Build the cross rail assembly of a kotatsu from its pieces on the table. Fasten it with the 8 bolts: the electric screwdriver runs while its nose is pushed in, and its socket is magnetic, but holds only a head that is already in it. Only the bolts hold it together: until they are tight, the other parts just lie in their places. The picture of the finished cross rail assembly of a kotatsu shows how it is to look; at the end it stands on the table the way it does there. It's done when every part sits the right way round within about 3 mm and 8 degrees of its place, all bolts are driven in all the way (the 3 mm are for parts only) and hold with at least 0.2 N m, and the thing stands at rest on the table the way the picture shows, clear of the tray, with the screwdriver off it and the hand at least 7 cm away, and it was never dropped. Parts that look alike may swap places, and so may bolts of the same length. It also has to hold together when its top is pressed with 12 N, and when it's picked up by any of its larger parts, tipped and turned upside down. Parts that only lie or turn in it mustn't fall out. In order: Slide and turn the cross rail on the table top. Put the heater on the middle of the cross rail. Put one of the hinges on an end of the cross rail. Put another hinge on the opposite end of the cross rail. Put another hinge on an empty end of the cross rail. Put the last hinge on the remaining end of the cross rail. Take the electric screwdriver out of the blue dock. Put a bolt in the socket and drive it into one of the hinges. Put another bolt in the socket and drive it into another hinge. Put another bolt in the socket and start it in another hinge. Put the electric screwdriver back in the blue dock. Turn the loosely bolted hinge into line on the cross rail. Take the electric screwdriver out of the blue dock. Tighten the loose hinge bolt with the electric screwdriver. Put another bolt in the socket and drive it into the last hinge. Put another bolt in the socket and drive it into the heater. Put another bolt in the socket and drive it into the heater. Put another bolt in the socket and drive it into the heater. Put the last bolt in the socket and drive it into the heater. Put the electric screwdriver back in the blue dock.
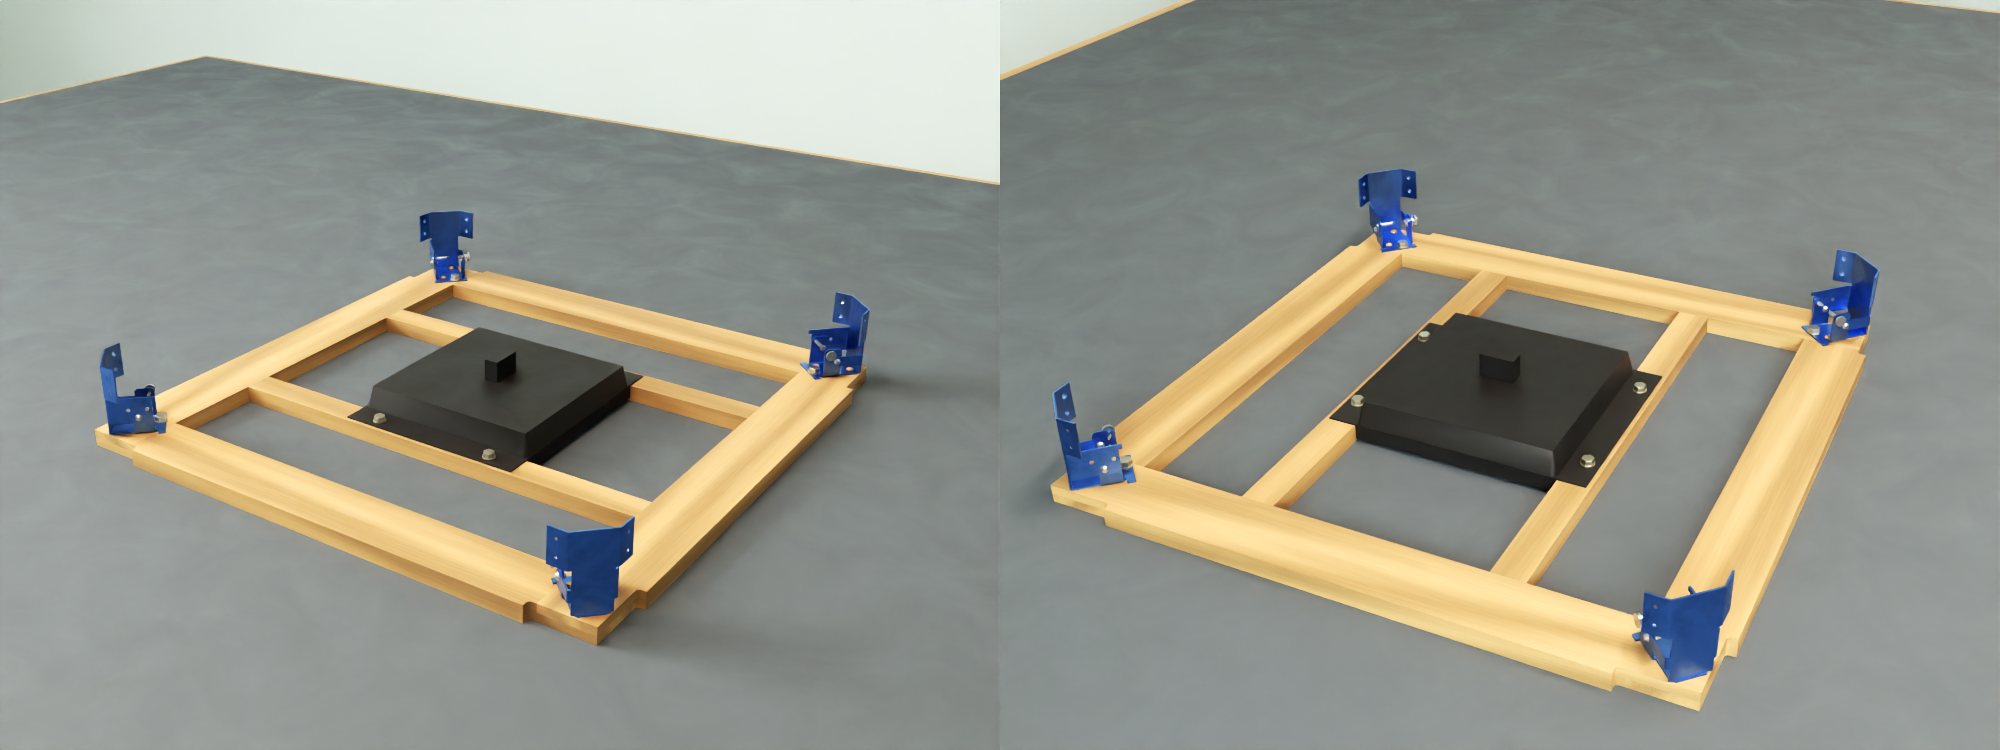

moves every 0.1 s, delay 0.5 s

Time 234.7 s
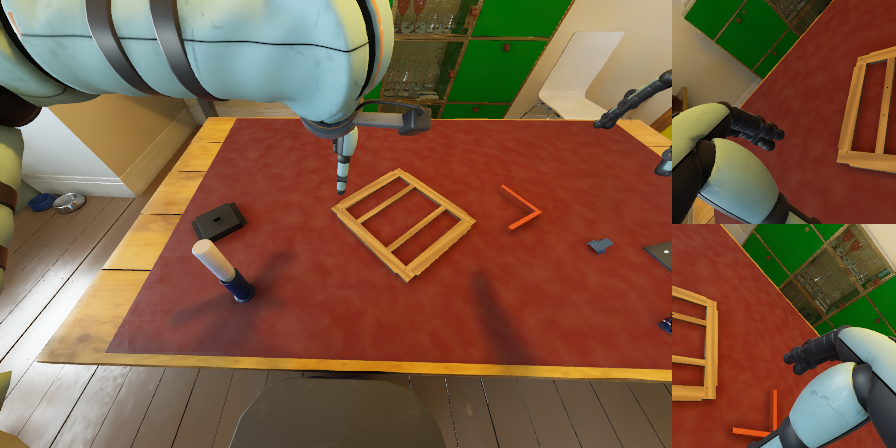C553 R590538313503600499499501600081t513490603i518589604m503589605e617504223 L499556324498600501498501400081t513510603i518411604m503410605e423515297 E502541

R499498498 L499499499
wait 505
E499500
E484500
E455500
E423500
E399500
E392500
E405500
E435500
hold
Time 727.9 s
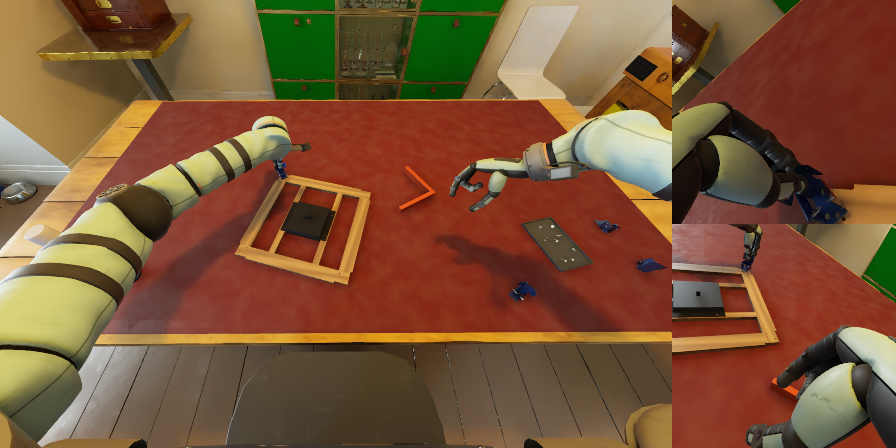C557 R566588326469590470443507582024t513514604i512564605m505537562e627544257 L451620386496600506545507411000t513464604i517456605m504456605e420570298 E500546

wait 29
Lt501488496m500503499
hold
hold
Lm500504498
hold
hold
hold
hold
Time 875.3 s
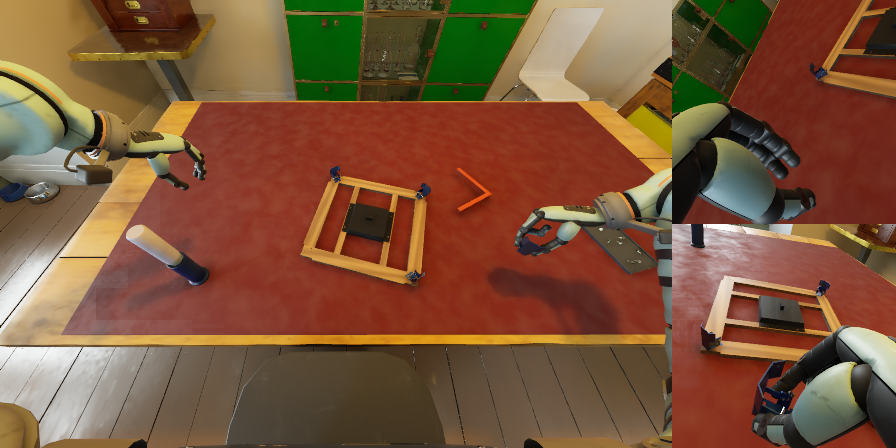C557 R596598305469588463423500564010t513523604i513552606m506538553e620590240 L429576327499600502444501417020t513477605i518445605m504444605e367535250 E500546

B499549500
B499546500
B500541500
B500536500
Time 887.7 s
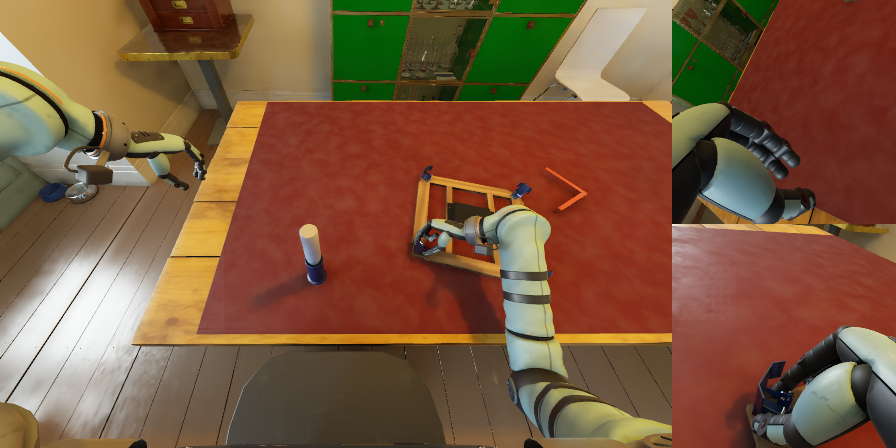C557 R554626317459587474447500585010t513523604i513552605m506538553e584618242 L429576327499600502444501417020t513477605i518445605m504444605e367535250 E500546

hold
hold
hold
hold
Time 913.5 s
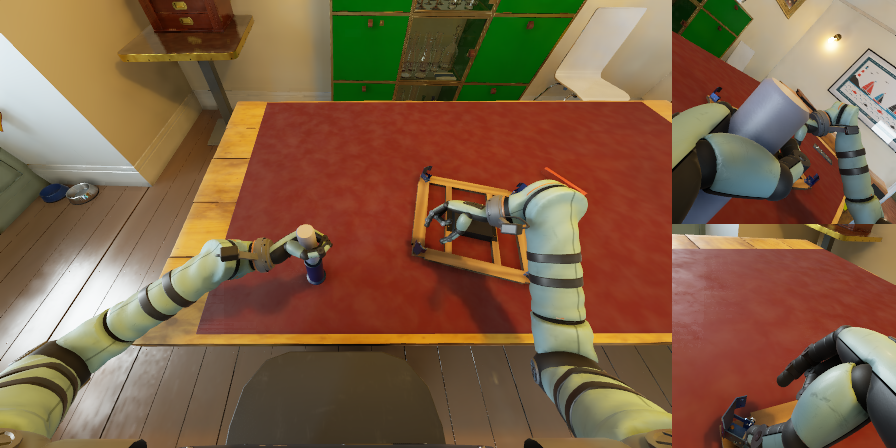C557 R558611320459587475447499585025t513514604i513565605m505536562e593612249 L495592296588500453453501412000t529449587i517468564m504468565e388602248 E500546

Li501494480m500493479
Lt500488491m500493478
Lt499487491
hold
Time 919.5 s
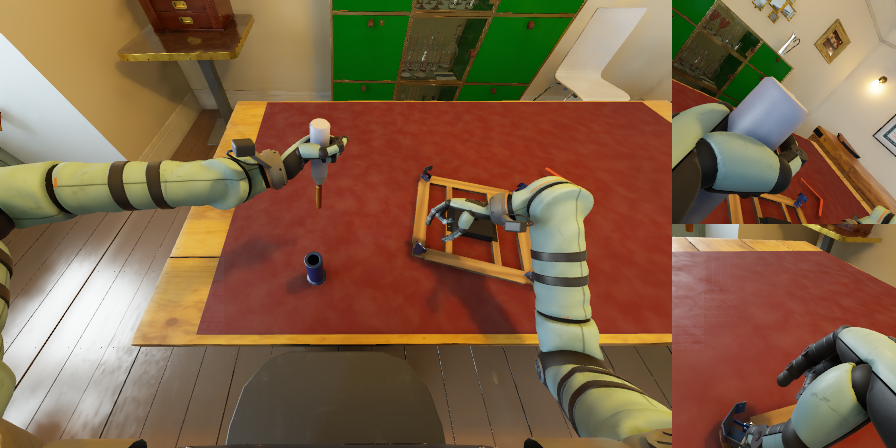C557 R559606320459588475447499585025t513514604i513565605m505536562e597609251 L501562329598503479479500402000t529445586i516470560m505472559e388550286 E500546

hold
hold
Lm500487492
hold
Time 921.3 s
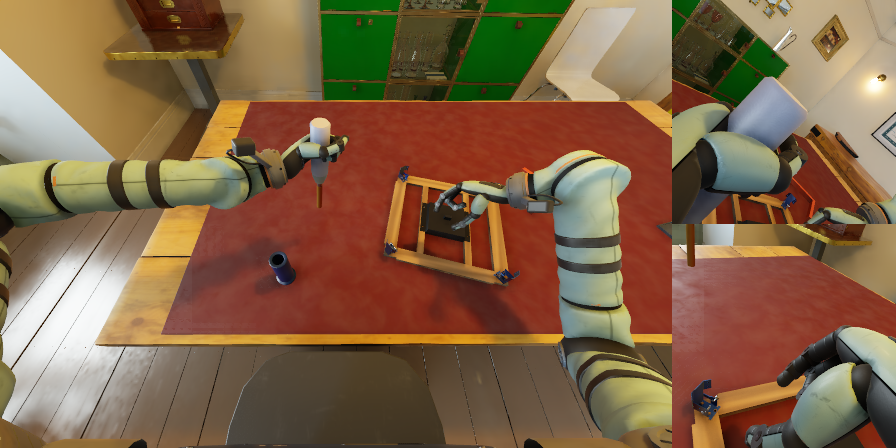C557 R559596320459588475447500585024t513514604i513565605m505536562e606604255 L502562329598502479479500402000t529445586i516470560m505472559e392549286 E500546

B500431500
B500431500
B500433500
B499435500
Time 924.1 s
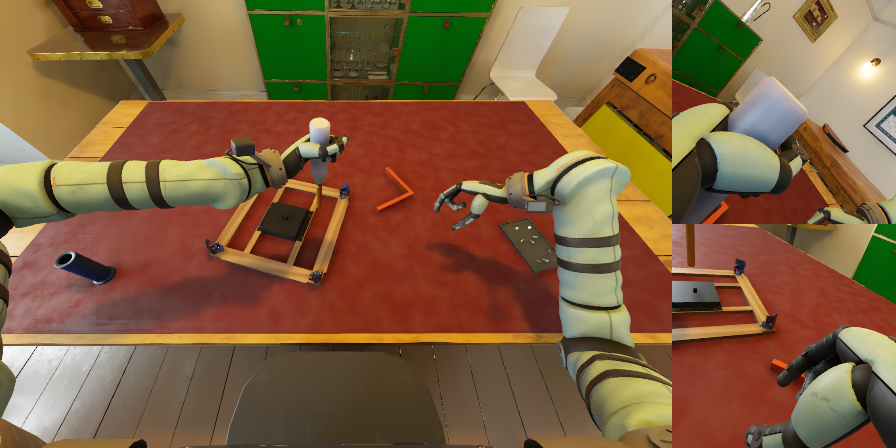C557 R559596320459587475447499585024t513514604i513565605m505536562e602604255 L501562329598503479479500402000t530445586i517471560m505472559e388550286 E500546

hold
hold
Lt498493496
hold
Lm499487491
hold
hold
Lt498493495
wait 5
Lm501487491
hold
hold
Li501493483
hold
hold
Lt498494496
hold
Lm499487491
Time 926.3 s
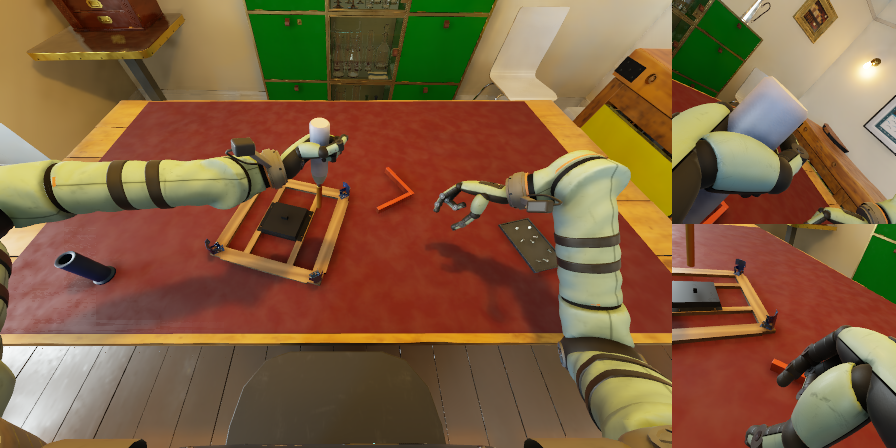C557 R559596320459587475447499585024t513514604i513565605m505536562e602604255 L501562329598503479479500402000t530445585i516470560m505472559e388550286 E500546

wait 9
Lm501487491
hold
hold
hold
hold
hold
hold
Lt499493496
Rt500497501i500504501
Rt500489501i500512501 Lm499488491
Rt500481500i500520500
Rt500479498i500519498
Ri500513498
hold
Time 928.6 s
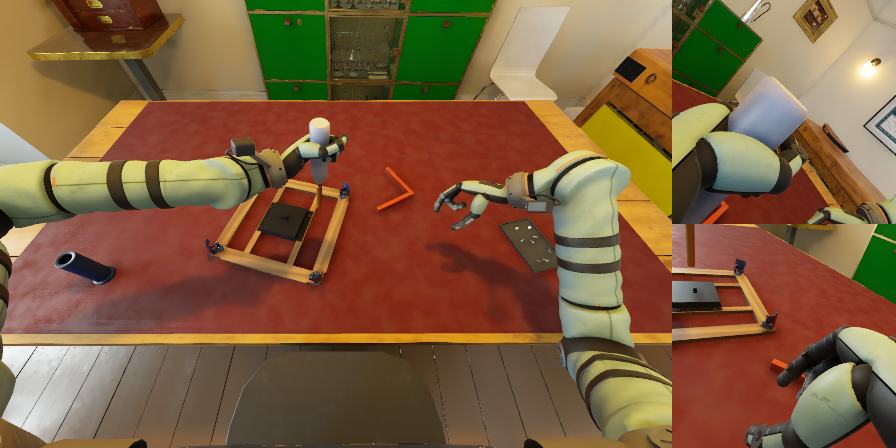C557 R559596320459587475447499585027t513512605i513567606m505536562e602604255 L501562329598503479479500402000t530445586i516470560m505472559e388550286 E500546

hold
Li502493482
hold
Lt498493496
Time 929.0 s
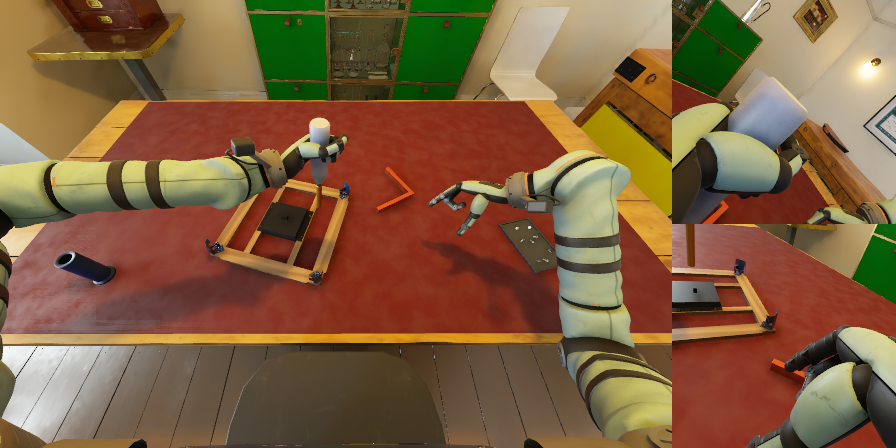C557 R559596320459587475447499585056t513493604i513586605m505536562e602604255 L501562329598503479479500402000t530445586i516470560m504472559e388550286 E500546

hold
hold
Lm501487491
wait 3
Lt498493495
hold
hold
Lm499487491
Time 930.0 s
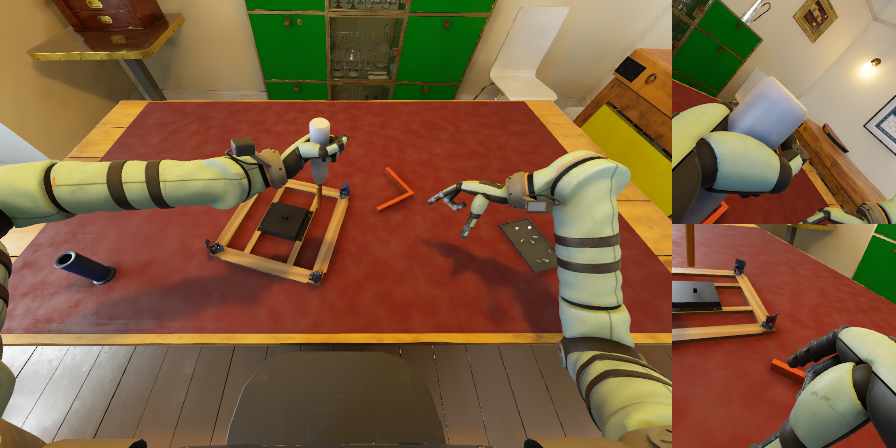C557 R559596320459587475447499585060t513490603i513589604m505536562e602604255 L501562329598503479479500402000t530445586i517470560m505472559e388550286 E500546

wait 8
Lt498494496
Li501493483
hold
hold
hold
Lm501488491
hold
hold
hold
hold
hold
Li502493483
hold
Lt498494497m499488491
hold
hold
hold
hold
hold
hold
hold
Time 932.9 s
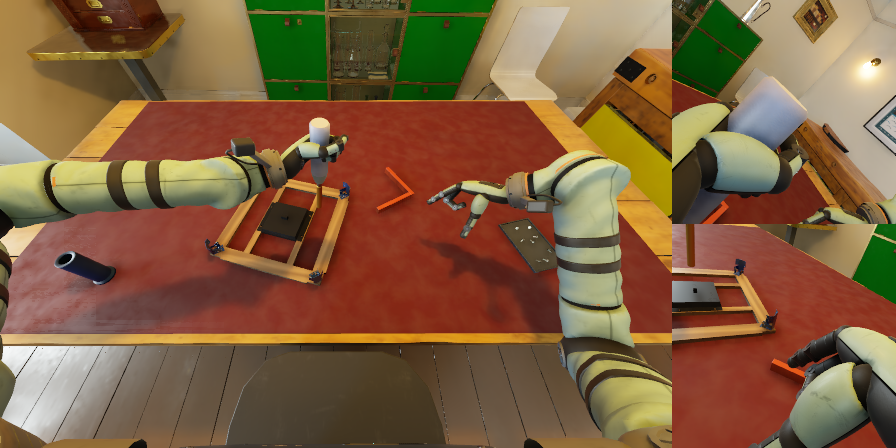C557 R559596320459587475447499585060t513490603i513589604m505536562e602604255 L501562329598503479479500402000t530445585i517470560m505472559e388550286 E500546

hold
Lt498494495
hold
Lm501488491
hold
hold
Lt499494497
hold
hold
hold
Lm499488491
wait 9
Li501493483
hold
hold
hold
Lm501488491
hold
hold
hold
hold
hold
hold
hold
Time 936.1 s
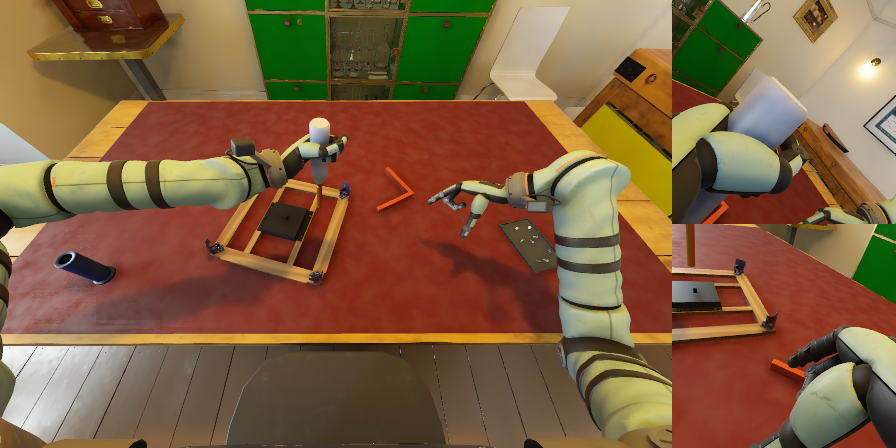C557 R559596320459587475447499585060t513490603i513589604m505536562e602604255 L501562329598503479479500402000t530445586i516470560m505472559e388550286 E500546

Lt498493496m499488491
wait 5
R501499499t500508501i500492501
R505500498500503499500t500511498i500486494
R511501496500507497500t500514493i500484490 Lt498493495
R521505495499512495500t500513488i500488487
R530509494499517493500t500510488i500491491e506502480
R536511493499520491500t501511492i501490496 Li502493483m501488491
R539512492498522490500t501510496i501490499e505503477
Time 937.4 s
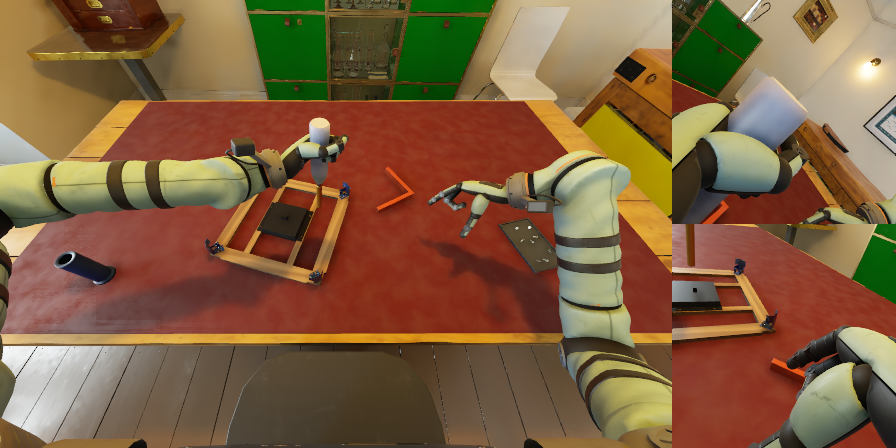C557 R560596320459588475449500586050t513496604i513581604m505536562e602604254 L501562329598503479479500402000t530445586i516470560m504472559e388550286 E500546

R541512491498522490500t501509499i502488500
R541512491498522490500t501511500i501488500e501503478
R540512491498523489500t501508500i501495500
R540512491498523489500i501495500
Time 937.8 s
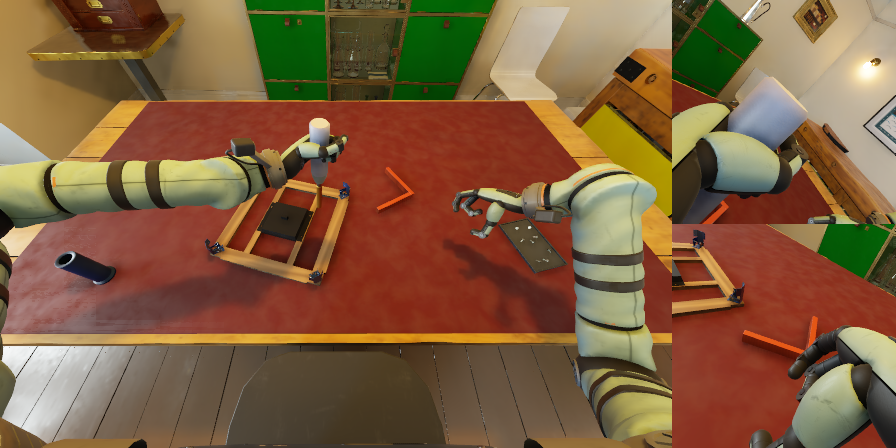C557 R572600318463591484471505596028t513510592i513566592m505536562e606604245 L501562329598503479479500402000t530445585i516470560m504472559e388550286 E500546

R540513492499523489500t500505500i500497500e496506487
R541513493499523489500t499500500i500499500
R541512494498523490500t499498499i500496499m500500499 Lm499488491
R540512494498523490500t500502498i501493497m500500497e494504496
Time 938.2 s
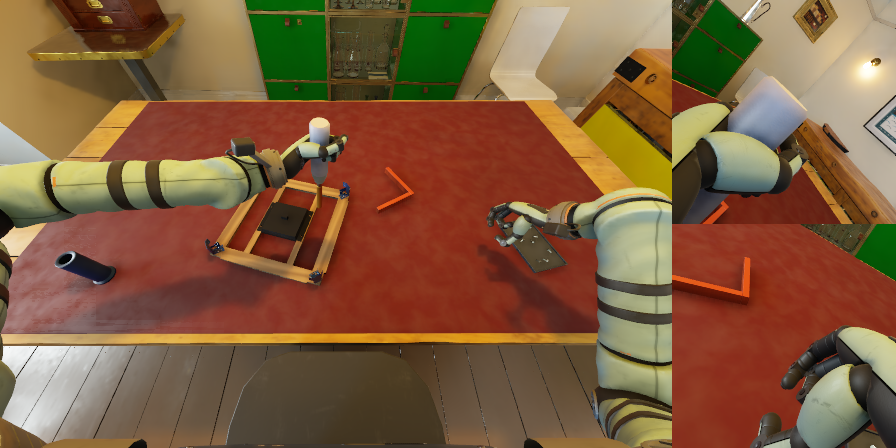C557 R590606315473596492506510599010t514522591i515553592m505536562e607606234 L501562329598503479479500402000t530445585i517470560m505472559e388550286 E500546

R539513493498523489500t501505497i502491496
R537514493498521489500m500500497
R528517495499516491500t501505498m500500497
R518519496499511494500i499500500
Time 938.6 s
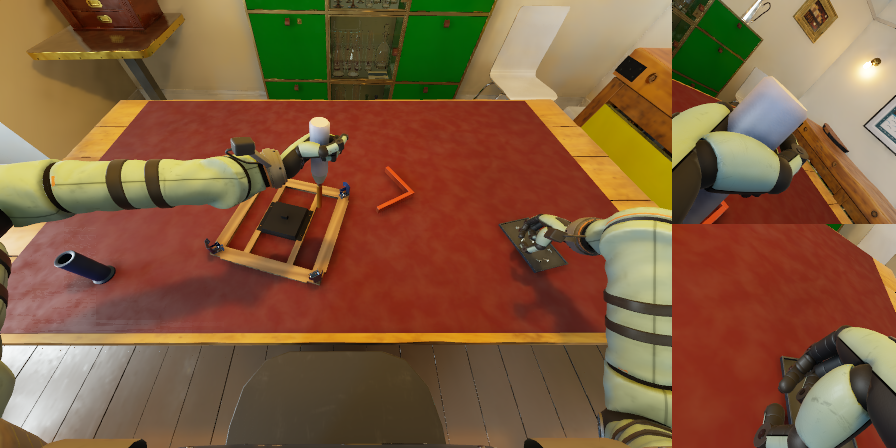C557 R607612312486599497542508591006t514525591i515551592m505536562e606607228 L501562329598503479479500402000t530445585i517470560m505472559e388549286 E500546

R509516498500506497500t500499503i498507504m500500504
R503511499m500500503
R500505499
Rm500500502
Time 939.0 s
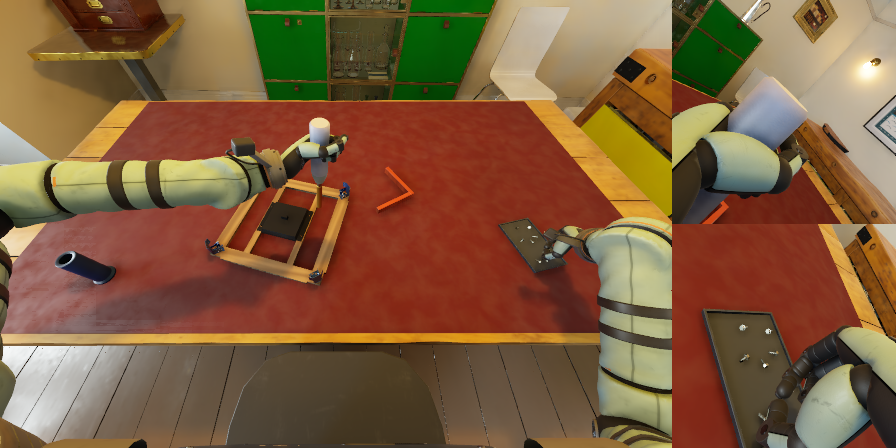C557 R623619310499600497568503574000t515530588i517543588m505536558e604609227 L501562329598503479479500402000t530445585i517470560m504472559e388550286 E500546

Ri500501500
hold
Lm501488491
hold
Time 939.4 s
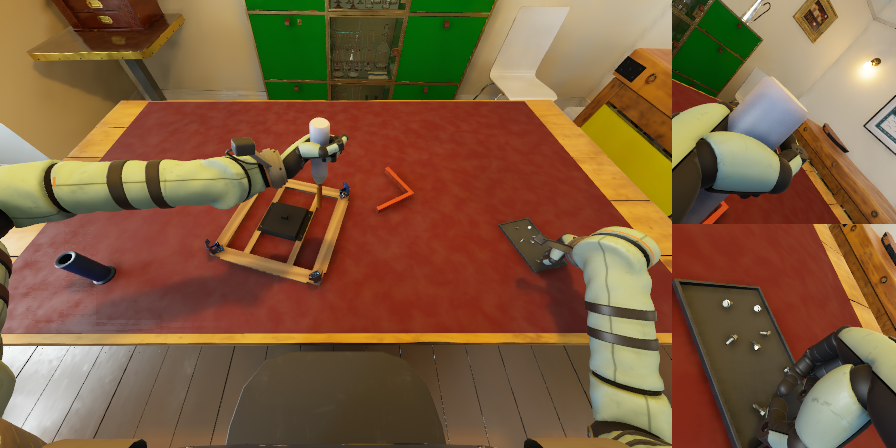C557 R625625310501600497571501570001t515529591i515549592m505536560e602610225 L501562329598503479479500402000t530445585i517470560m504472559e388550286 E500546

hold
hold
hold
Lt499494496
hold
Lm499488491
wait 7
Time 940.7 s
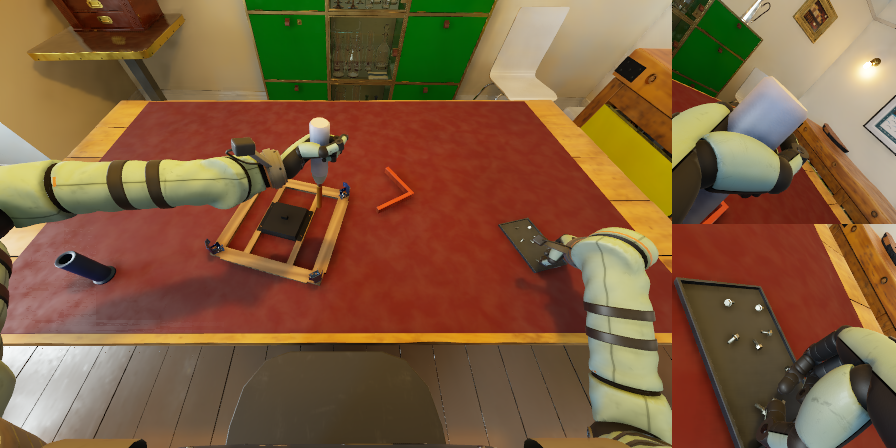C557 R625625310501600497571501570002t515528591i515550592m505536562e602610225 L501562329598503479479500402000t530445585i516471560m504472559e388550286 E500546

hold
Lt498494496
hold
hold
Li501493483
Lt498494497m501488490
hold
hold
hold
hold
hold
hold
Lm499487491
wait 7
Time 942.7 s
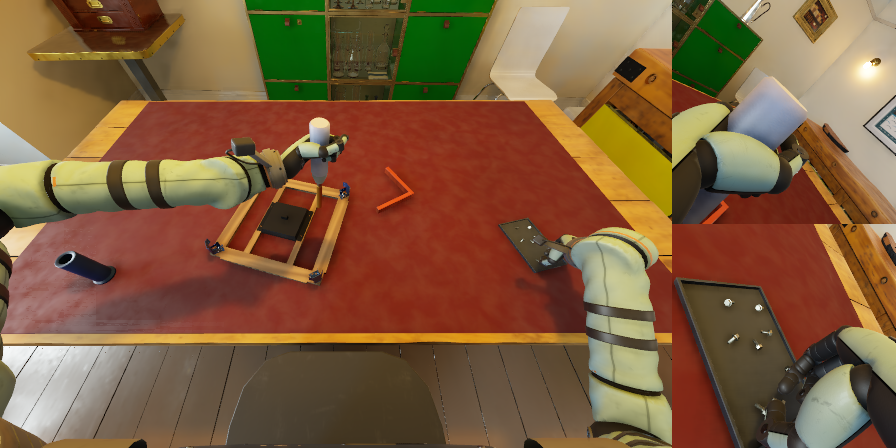C557 R625625310501600497571501570002t515528591i515550592m505536562e602610225 L501562329598503479479500402000t530445586i516470560m504472559e388550286 E500546

Lt498493495
hold
Li502493483m501488491
hold
hold
Lt498494496
hold
hold
hold
hold
Lm499488490
hold
Lt498494497
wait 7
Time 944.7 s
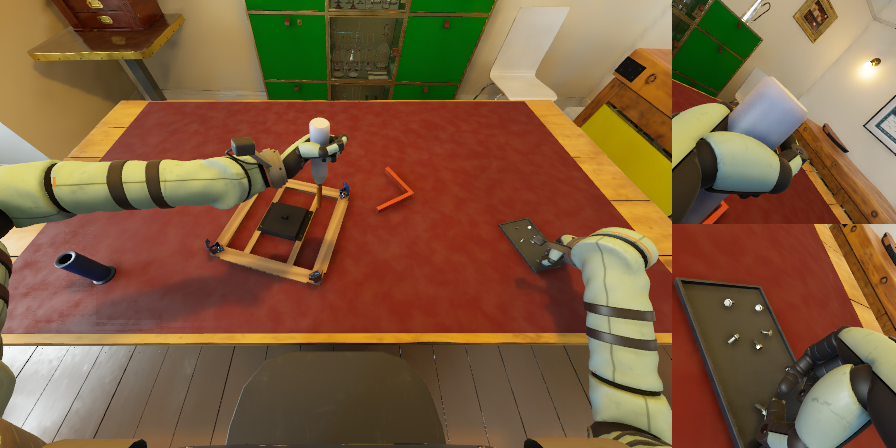C557 R625625310501600497571501570002t515528591i515550592m505536562e602610225 L501562329598503479479500402000t530445586i517470560m505472559e388550286 E500546

hold
hold
Lm501488491
hold
hold
Lt498494495
hold
hold
Lt499494496
Lm499488491
Lt499494497
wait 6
R500500499 Li501493483
R500503499
R501507498500499500500
R501509498
R500508499500499500500 Lm501488490
R500506499
R500504500
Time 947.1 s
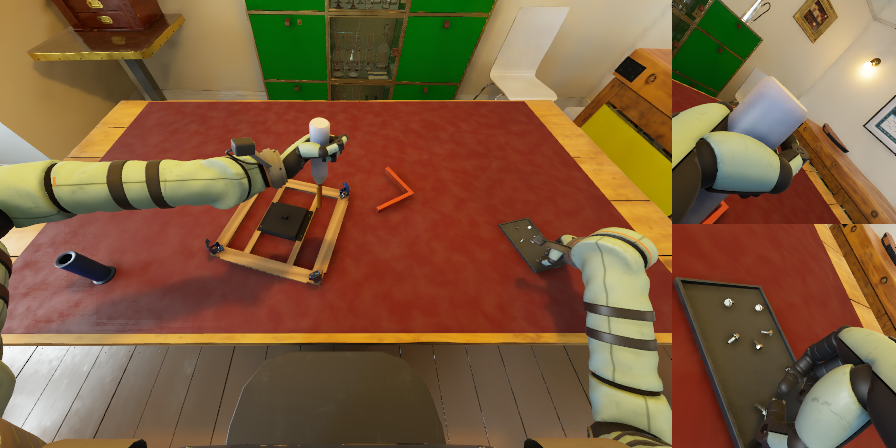C557 R625625310501600497571501570002t515528591i515550592m505536562e602610225 L501562329598503479479500402000t530445586i516471560m504472559e388550286 E500546

R500503500 Lt498494496
hold
hold
R500500499
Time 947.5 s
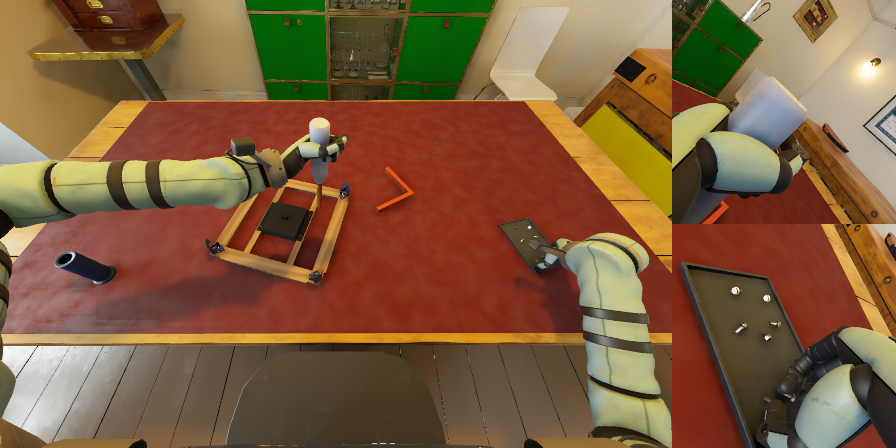C557 R626630310501600497570501571002t515528591i515550592m505536562e602610223 L501562329598503479479500402000t530445586i516471560m505472559e388550286 E500546

hold
hold
Li502493483m499487491
hold
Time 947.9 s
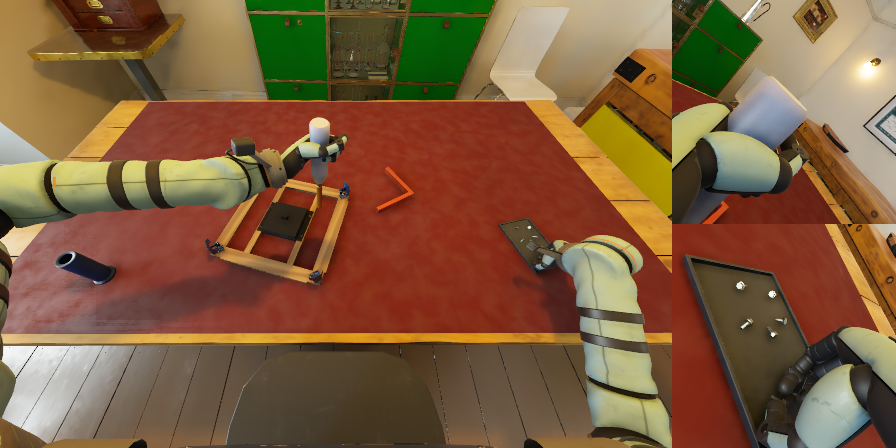C557 R626631310501600497570501571002t515529591i515550591m505536562e602610223 L501562329598503479479500402000t530445585i516471560m505472559e389550286 E500546

Rt500501500
hold
hold
Rt499500500i499501501
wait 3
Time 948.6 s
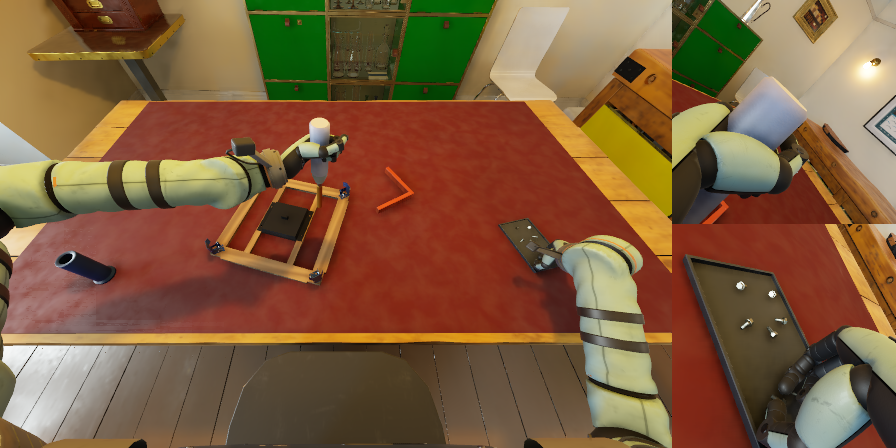C557 R626631310501600497570501571001t515529590i515550591m505536562e602610223 L501562329598503479479500402000t530445585i517470560m504471559e389550286 E500546

hold
Ri499501502 Lm501488490
Rt500499500
hold
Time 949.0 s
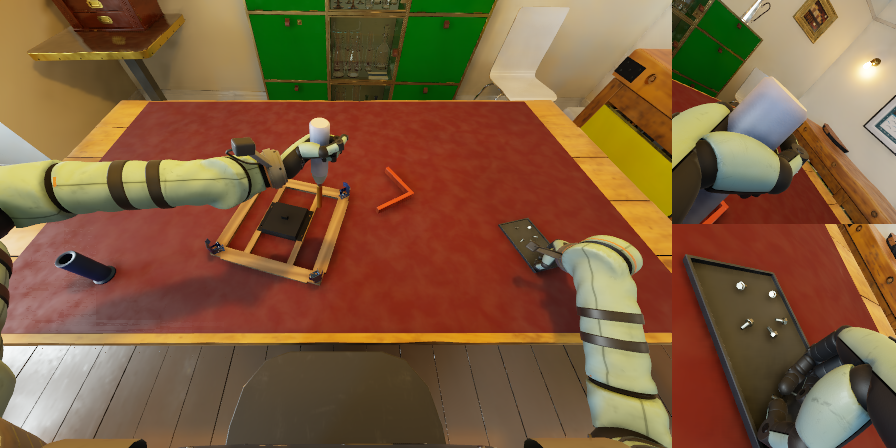C557 R626631310501600497570501571001t514529590i515550591m505536562e602610223 L501562329598503479479500402000t530445585i517470560m504471559e389550286 E500546

hold
hold
Lt498493496
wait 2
Ri499502501 Lm499488491
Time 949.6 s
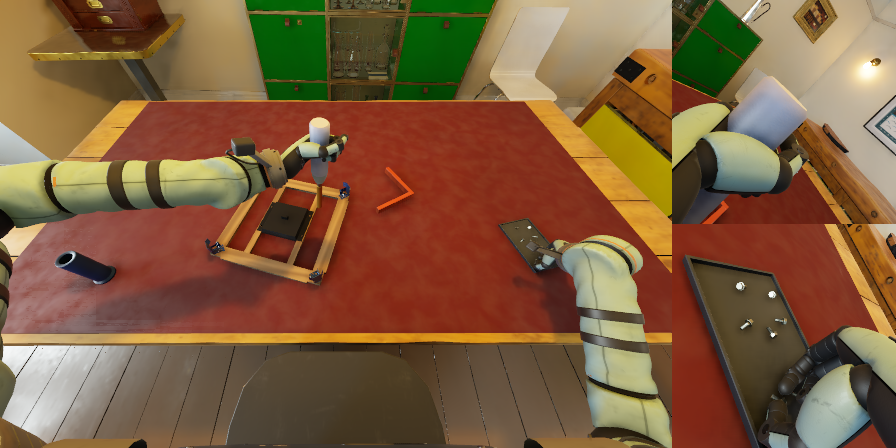C557 R626631310501600497570501571002t514529590i515550592m505536562e602610223 L501562329598503479479500402000t530445586i516470560m504472559e389550286 E500546

hold
hold
Ri499502502
hold
Li501493483
hold
hold
hold
hold
Lm501488490
Ri499503502
Li502493483
hold
Lt498494496
hold
hold
hold
Lm499488491
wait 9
Lm501488490
Rt501501500i500500501
Rt501503499i501497499m500501499
Rt501506498i501495498m500500497
Ri501495498
R499499498i500496498m500500497
Rt500503499i500497499m500500497
hold
Rm500500497
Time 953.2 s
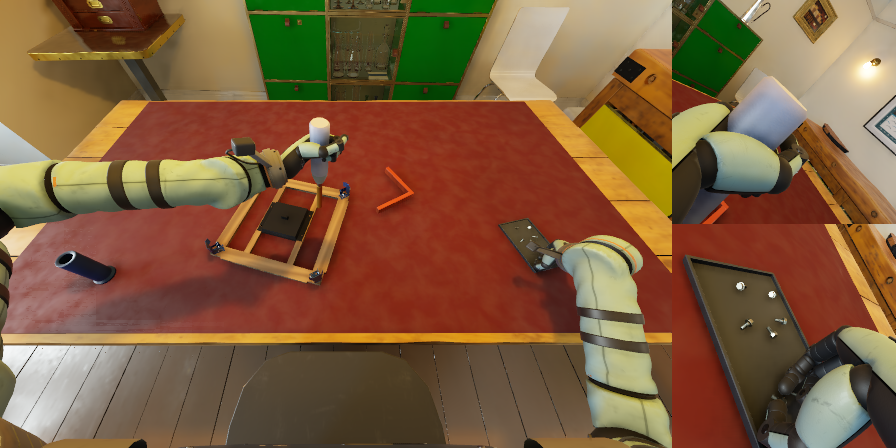C557 R626631310501600497570501571000t515530590i516549591m505536561e602610223 L501562329598503479479500402000t530445586i516470560m505472559e389550286 E500546

Rt500503499i500497499 Lm499488490
Rm500500497
hold
Ri501496499m500501498
